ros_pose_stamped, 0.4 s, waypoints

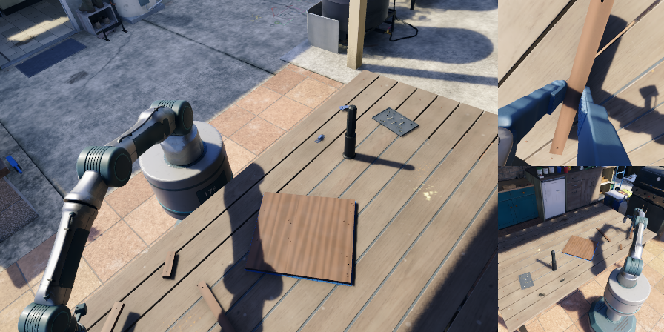R 452 -618 804, 0 1 -100, 85 53 0, 24. Base. Camera 1044 -436 1770, -57 40 -72, 69 71 -15
pose: {position: {x: 0.4524, y: -0.6184, z: 0.8038}, orientation: {x: -0.485, y: -0.874, z: -0.004, w: 0.002}}
gripper: {position: 0.0245}
base: {forward: 0.0000, left: 0.0000, turn_left: 0.000}

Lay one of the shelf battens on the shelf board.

pose: {position: {x: 0.4591, y: -0.4652, z: 0.8176}, orientation: {x: -0.329, y: -0.944, z: -0.004, w: 0.005}}
gripper: {position: 0.0000}
base: {forward: 0.0000, left: -0.0002, turn_left: 0.000}
